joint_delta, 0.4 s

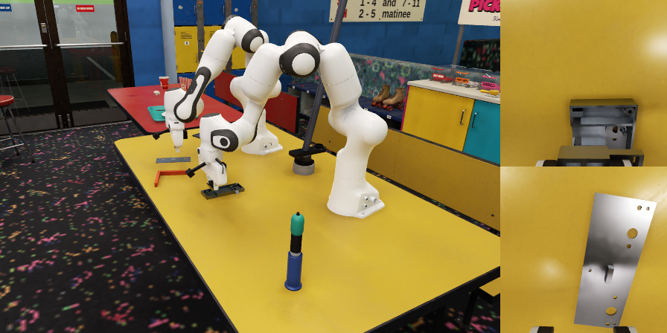R joints 64 26 -57 148 52 28 -27, 483 -376 75, 0 0 -100, -20 -98 0, 44. L joints 7 29 27 131 -29 27 56, 477 47 57, 0 0 -100, -2 -100 0, 36. Camera 1016 1326 711, -45 -81 -39, -88 48 1

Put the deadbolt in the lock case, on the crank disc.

R414550546466556508504500 L521525478491481483520490
